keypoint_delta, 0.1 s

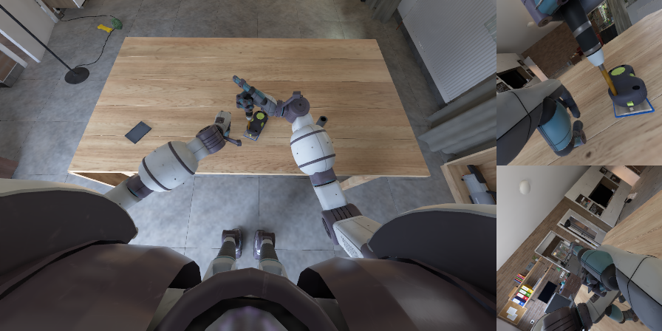R -57 497 421, -85 -5 -53, -53 -2 85, 0, tips 86 116 98, 32 46 78, 7 44 72. L -103 706 470, 1 97 25, -5 25 -97, 0, tips 24 -44 133, 27 -73 135, 9 -54 93. Base. Camera 1502, 0 93 36, 100 0 0

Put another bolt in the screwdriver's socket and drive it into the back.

R500503500500501500500501500t498502500i500502497m500504497 L500500500500502495500500504t500500500i500500500m500500500
